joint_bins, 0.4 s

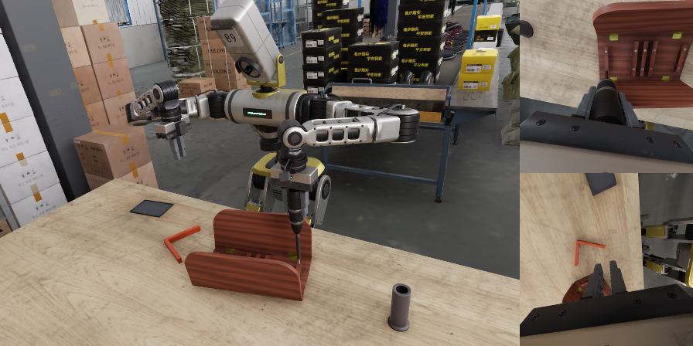R joints 92 46 -66 120 -75 111 -14, 347 -165 1043, 0 0 -100, -100 -3 0, 14. L joints 101 66 -93 115 -83 95 50, 392 284 969, 1 0 -100, 3 -100 0, 37. Torso joints 372. Base. Camera 1087 664 1462, -74 -52 -43, -53 84 -10

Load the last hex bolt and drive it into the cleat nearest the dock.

128 128 128 128 128 128 128 33 126 128 127 128 126 126 128 0 128 128 128 128
